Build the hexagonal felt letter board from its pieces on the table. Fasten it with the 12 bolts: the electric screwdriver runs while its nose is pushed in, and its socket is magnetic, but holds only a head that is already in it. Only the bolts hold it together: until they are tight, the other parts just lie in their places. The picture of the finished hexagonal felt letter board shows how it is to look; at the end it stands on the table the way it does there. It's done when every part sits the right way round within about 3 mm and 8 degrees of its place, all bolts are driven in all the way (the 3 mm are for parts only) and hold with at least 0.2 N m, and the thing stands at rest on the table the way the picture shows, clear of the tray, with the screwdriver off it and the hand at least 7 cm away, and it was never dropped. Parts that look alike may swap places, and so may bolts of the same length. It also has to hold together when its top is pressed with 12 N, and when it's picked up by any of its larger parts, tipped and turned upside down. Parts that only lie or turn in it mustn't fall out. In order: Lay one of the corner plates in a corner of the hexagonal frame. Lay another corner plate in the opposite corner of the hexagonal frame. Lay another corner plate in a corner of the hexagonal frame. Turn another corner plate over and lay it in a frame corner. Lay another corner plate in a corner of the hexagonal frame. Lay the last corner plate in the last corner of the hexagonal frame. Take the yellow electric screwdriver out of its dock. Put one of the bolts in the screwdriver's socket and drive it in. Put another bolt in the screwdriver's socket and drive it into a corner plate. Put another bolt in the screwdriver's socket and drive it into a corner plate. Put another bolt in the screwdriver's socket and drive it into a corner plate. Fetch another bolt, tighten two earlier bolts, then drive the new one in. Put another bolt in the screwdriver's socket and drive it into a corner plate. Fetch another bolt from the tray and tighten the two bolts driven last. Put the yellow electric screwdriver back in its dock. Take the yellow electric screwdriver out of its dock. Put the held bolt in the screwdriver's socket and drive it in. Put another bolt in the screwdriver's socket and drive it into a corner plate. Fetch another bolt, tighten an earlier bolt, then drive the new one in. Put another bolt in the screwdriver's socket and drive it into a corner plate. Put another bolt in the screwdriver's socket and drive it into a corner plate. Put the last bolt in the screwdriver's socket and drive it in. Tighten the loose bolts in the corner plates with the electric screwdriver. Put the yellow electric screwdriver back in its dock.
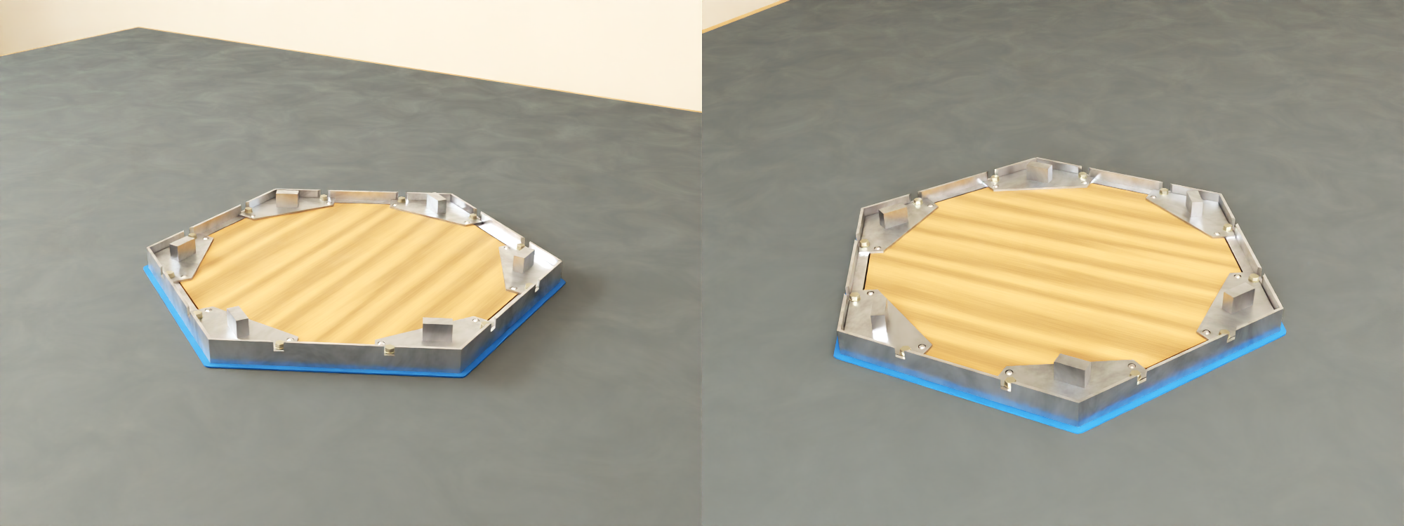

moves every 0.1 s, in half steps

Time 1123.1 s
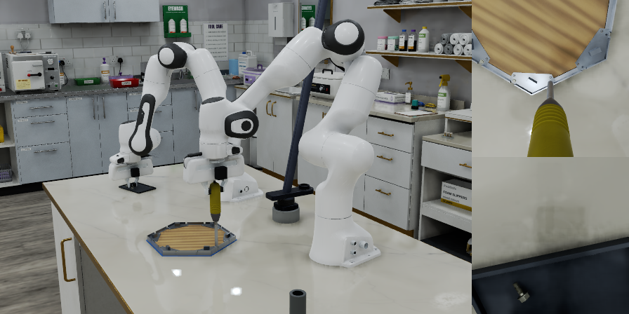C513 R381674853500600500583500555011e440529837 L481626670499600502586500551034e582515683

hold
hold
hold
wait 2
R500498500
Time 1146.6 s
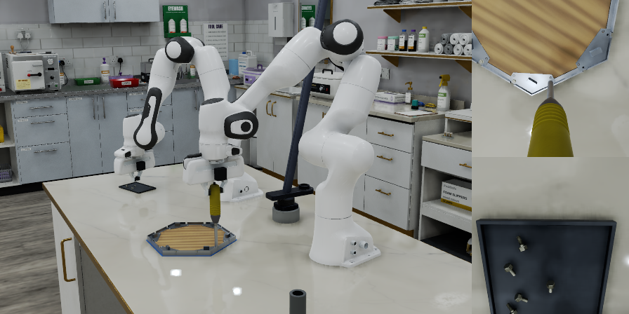C513 R385667853500600500568500573009e448523836 L480627670499600501586500551034e581515682

hold
hold
hold
hold
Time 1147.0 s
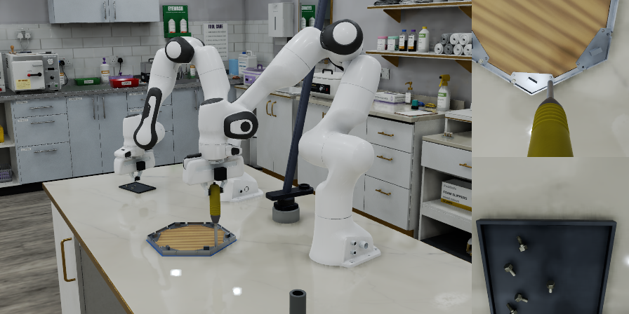C513 R385667853500600500568500573009e448523836 L480627670499600501586500551034e581515682

hold
hold
hold
hold
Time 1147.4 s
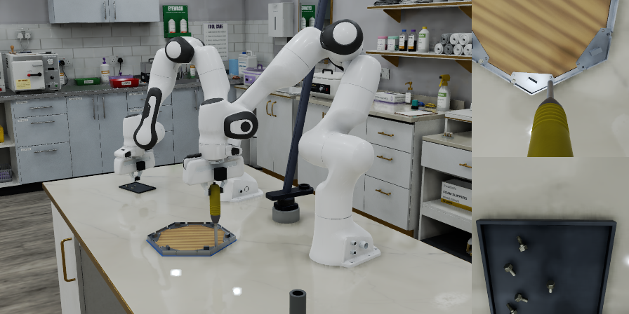C513 R385667853500600500568500573009e448523836 L480627670499600501586500551034e581515682

hold
hold
hold
hold
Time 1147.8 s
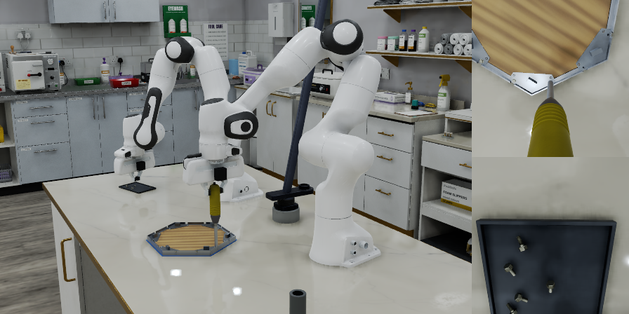C513 R385667853500600500568500573009e448523836 L480627670499600501586500551034e581515682

hold
hold
hold
hold
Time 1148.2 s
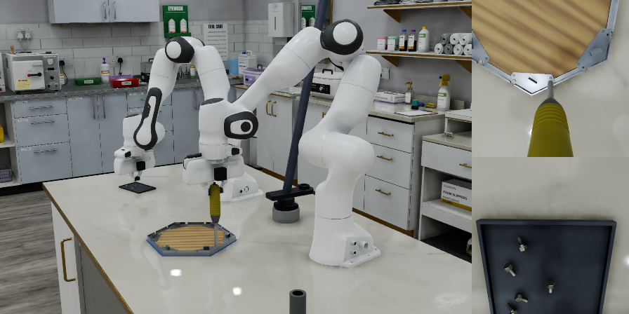C513 R385667853500600500568500573009e448523836 L480627670499600501586500551034e581515682

hold
hold
hold
hold
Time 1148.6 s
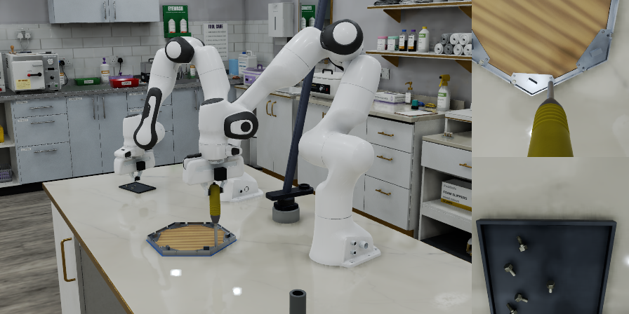C513 R385667853500600500568500573009e448523836 L480627670499600502586500551034e581515682

hold
hold
hold
hold
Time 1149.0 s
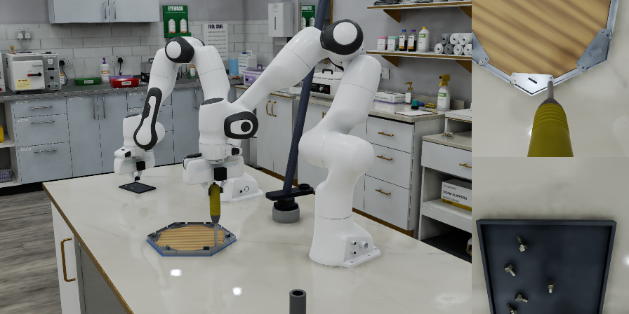C513 R385667853500600500568500573009e448523836 L480627670499600502586500551034e581515682

hold
hold
hold
hold
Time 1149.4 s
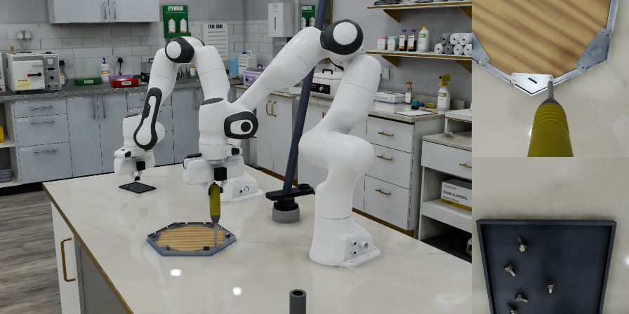C513 R385667853500600500568500573009e448523836 L480627670499600502586500551034e581515682

hold
hold
hold
hold
